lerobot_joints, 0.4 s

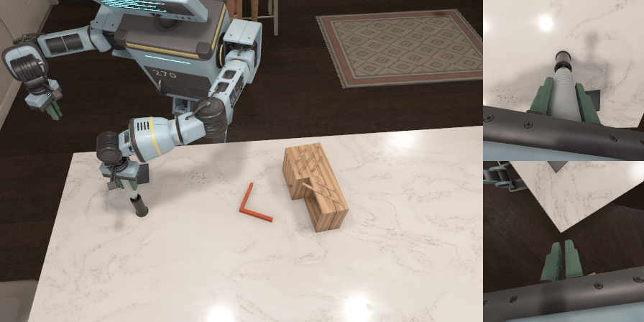R joints 95 68 -53 120 -86 110 -40, 406 -351 283, 1 0 -100, 100 0 1, 7. L joints 115 3 -95 65 -87 86 -113, 563 -13 189, 0 0 -100, 11 -99 0, 32. Torso joints 435. Base. Camera 1061 533 1166, -57 -17 -80, -27 96 -1
{"right_j1.pos": 94.9, "right_j2.pos": 68.2, "right_j3.pos": -52.8, "right_j4.pos": 119.8, "right_j5.pos": -85.9, "right_j6.pos": 110.4, "right_j7.pos": -40.0, "right_grip.pos": 7, "left_j1.pos": 114.8, "left_j2.pos": 3.4, "left_j3.pos": -95.0, "left_j4.pos": 64.8, "left_j5.pos": -86.8, "left_j6.pos": 86.2, "left_j7.pos": -112.6, "left_grip.pos": 29, "t1.pos": 435.4, "forward.pos": 0.0, "left.pos": 0.0, "turn_left.pos": 0.0}

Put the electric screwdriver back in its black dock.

{"right_j1.pos": 94.8, "right_j2.pos": 68.3, "right_j3.pos": -52.8, "right_j4.pos": 119.8, "right_j5.pos": -86.0, "right_j6.pos": 110.4, "right_j7.pos": -40.0, "right_grip.pos": 8, "left_j1.pos": 113.4, "left_j2.pos": 3.3, "left_j3.pos": -95.7, "left_j4.pos": 64.7, "left_j5.pos": -87.7, "left_j6.pos": 84.9, "left_j7.pos": -112.7, "left_grip.pos": 1, "t1.pos": 435.5, "forward.pos": 0.0, "left.pos": 0.0, "turn_left.pos": 0.0}
